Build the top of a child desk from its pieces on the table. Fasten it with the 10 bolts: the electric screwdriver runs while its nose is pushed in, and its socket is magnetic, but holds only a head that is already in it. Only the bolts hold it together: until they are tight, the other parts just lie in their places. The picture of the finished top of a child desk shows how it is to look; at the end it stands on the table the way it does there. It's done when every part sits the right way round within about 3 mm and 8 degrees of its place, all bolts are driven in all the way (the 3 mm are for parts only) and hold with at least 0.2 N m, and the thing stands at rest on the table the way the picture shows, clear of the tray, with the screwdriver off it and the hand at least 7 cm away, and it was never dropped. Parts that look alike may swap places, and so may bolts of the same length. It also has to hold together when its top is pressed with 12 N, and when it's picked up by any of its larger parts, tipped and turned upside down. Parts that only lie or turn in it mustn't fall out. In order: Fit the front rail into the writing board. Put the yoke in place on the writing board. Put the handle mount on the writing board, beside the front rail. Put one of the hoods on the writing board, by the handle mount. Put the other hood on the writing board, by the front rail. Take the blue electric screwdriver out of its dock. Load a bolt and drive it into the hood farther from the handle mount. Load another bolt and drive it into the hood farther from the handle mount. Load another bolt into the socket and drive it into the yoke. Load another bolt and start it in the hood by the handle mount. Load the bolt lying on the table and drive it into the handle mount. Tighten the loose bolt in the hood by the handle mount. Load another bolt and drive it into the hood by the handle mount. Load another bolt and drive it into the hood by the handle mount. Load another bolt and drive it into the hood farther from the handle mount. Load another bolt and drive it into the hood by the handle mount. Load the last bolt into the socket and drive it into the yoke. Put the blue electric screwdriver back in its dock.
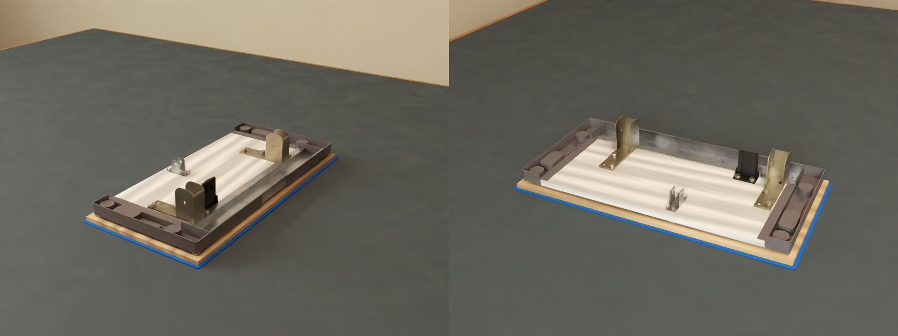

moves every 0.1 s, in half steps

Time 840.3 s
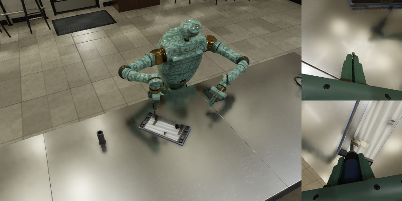C543 R499769514500600500517500401029e447732562 L597790536447572456436500577002e671752616

hold
hold
hold
R499506502
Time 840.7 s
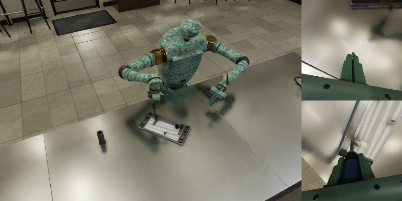C543 R499769514500600500517500401029e447732562 L597790536447572456436500577002e671752616

R499508502
hold
hold
R499506502502500501500
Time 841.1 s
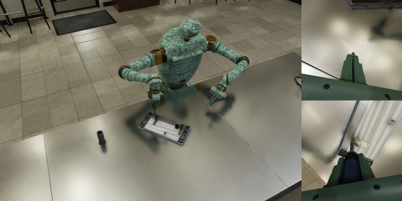C543 R499769515500600499517499401029e447732563 L597790536447572456436500577002e671752616

R499508502
hold
hold
hold
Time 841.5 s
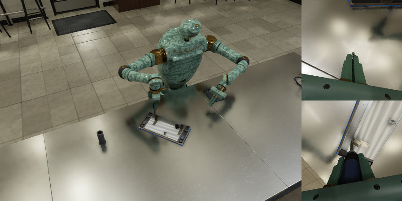C543 R499769515500600499517499401029e447732562 L597790536447572456436500577002e671752616

hold
hold
hold
hold
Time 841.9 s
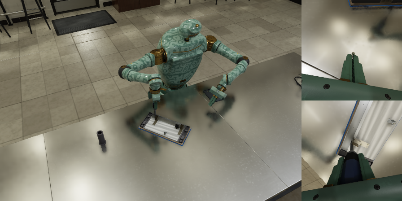C543 R499769515500600499517499401029e447732562 L597790536447572456436500577002e671752616

R497508501
R497510501
hold
R499508502
